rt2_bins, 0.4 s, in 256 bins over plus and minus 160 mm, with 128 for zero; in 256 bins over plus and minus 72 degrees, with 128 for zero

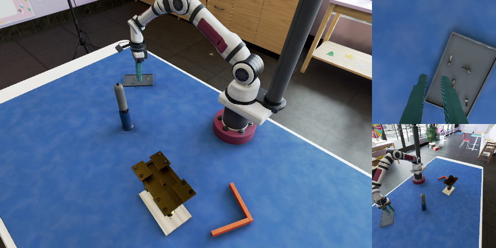R 86 -495 53, 11 2 -99, -44 -89 -7, 22. Camera 628 296 724, -51 -46 -73, -68 73 2

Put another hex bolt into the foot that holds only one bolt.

0 115 108 114 126 135 122 185
